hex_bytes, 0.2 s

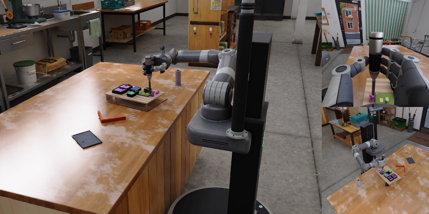R -74 526 1788, -53 2 -85, -85 1 53, 28, tips 0 -27 176, 30 23 178, 0 24 178, -30 23 177. Base. Camera 751, -1 39 92, 100 2 0

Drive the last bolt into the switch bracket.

80F7F87F7800800800EA4800800800800800800800800800800800800800800800
